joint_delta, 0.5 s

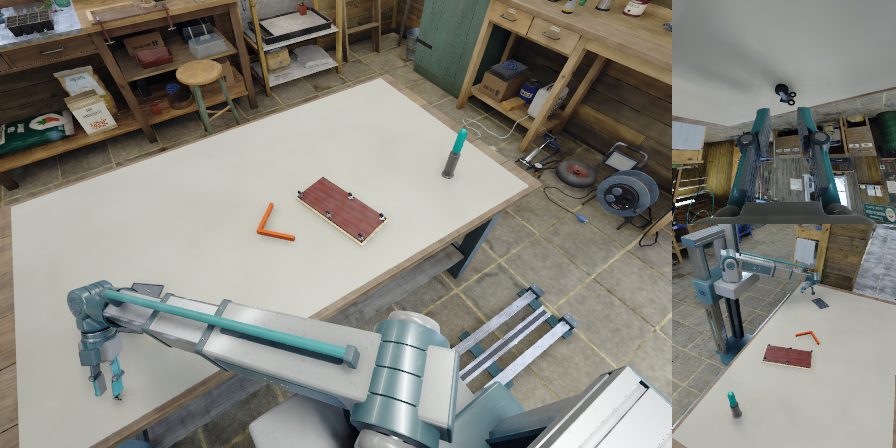R joints -39 74 121 116 38 -89 66, 447 500 46, -55 34 -76, -53 -85 0, 28. Torso joints 680. Base. Camera 18 130 902, 51 -33 -79, -54 -84 0

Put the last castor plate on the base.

R551441523523717389449500
